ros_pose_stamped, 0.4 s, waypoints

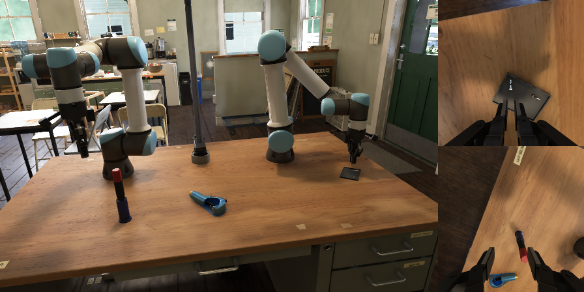R 553 -398 330, 1 0 -100, -91 -41 -1, 54. L 295 690 72, 1 0 -100, 99 -17 1, 11. Camera 1472 -83 659, -92 12 -37, 14 99 -4
right_pose: {position: {x: 0.5529, y: -0.3977, z: 0.3304}, orientation: {x: -0.838, y: 0.545, z: -0.002, w: 0.002}}
right_gripper: {position: 0.0539}
left_pose: {position: {x: 0.2954, y: 0.6896, z: 0.0718}, orientation: {x: 0.764, y: 0.646, z: 0.003, w: 0.002}}
left_gripper: {position: 0.0111}

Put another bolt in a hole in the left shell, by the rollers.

right_pose: {position: {x: 0.5528, y: -0.3977, z: 0.3305}, orientation: {x: -0.838, y: 0.545, z: -0.002, w: 0.001}}
left_pose: {position: {x: 0.2952, y: 0.6921, z: 0.0283}, orientation: {x: 0.762, y: 0.647, z: 0.003, w: -0.001}}
